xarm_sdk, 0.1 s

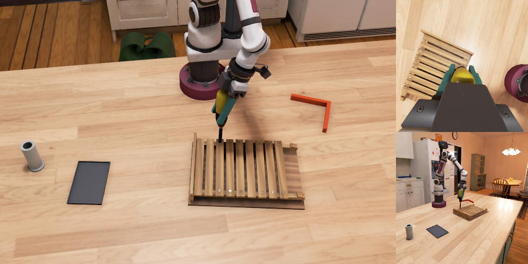R 310 -4 158, 5 -35 -94, -99 -16 0, 34. Camera 1131 -171 995, -67 9 -74, 13 99 0
arm.set_servo_cartesian([309.9, -4.3, 157.5, 179.7, -20.6, -81.0])
arm.set_gripper_position(361)

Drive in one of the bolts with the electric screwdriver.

arm.set_servo_cartesian([309.6, -5.1, 152.0, 180.0, -20.5, -81.1])
arm.set_gripper_position(255)
